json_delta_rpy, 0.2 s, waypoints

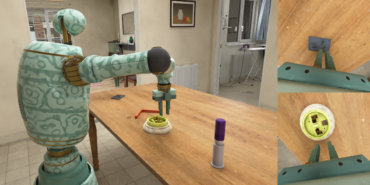R 486 -266 112, 1 -1 -100, 98 -21 1, 27. L 554 463 115, 0 0 -100, -85 -53 0, 11. Base. Camera -105 -1048 486, 48 84 -26, 86 -50 -4

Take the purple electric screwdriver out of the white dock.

{"right": {"position": {"x": -2.5, "y": -92.9, "z": 37.9}, "rotation": {"roll": 0.0, "pitch": 0.1, "yaw": -6.4}, "grip": 0.44}, "left": {"position": {"x": 18.0, "y": 18.9, "z": -17.3}, "rotation": {"roll": 0.0, "pitch": 0.0, "yaw": 42.2}}, "base": {"forward": -0.1, "left": 0.3, "turn_left": 0.0}}
